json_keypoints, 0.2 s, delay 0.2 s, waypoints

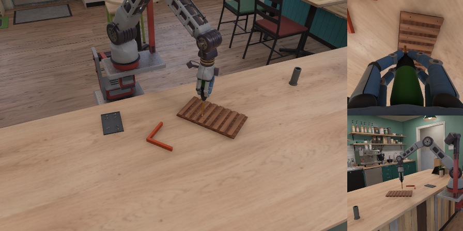R 869 226 182, -1 0 -100, -70 72 1, 7, tips 20 -10 145, 18 13 146, -18 12 145, -18 -11 145. Base. Camera 1757 -284 928, -70 28 -66, 38 93 0
{"arm": {"points": [869.7, 225.8, 302.0, 878.1, 216.5, 181.9, 859.5, 235.6, 182.1], "thumb": [20.4, -9.8, 144.8], "index": [18.4, 12.8, 145.8], "middle": [-18.4, 12.4, 144.9], "ring": [-18.4, -11.3, 145.5]}, "base": [0.0, 0.0, 0.000]}

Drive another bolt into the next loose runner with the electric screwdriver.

{"arm": {"points": [871.5, 230.9, 292.0, 878.7, 226.2, 171.8, 865.0, 240.7, 172.1], "thumb": [18.3, 2.7, 139.0], "index": [19.4, -7.2, 135.7], "middle": [-17.4, -8.5, 134.0], "ring": [-17.4, 9.7, 135.3]}, "base": [0.0, -0.3, 0.000]}
